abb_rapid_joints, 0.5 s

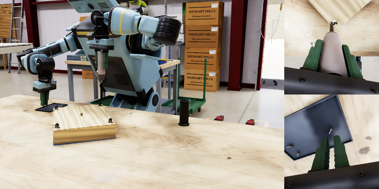R joints 98 32 -85 114 68 -102 165, 430 -143 795, 1 -18 -98, 100 9 0, 10. L joints 132 56 -80 136 109 -96 81, 348 209 1009, 1 -4 -100, -1 -100 4, 33. Torso joints 378. Base. Camera 1254 1146 1168, -77 -60 -22, -61 79 -1
T_ROB_R: MoveAbsJ [97.6,32.2,-84.5,113.7,68.3,-101.5,164.6], vmax, fine, tool0;
T_ROB_R: g_MoveTo 10.0;
T_ROB_L: MoveAbsJ [131.9,56.0,-80.2,135.7,109.5,-96.4,81.4], vmax, fine, tool0;
T_ROB_L: g_MoveTo 33.2;
Set_torso [377.8];
Set_base [0.0,0.0,0.0];

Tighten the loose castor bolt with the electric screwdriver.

T_ROB_R: MoveAbsJ [97.6,32.2,-84.5,113.7,68.3,-101.6,164.6], vmax, fine, tool0;
T_ROB_L: MoveAbsJ [130.9,57.1,-80.3,136.3,108.6,-95.6,80.9], vmax, fine, tool0;
T_ROB_L: g_MoveTo 0.6;
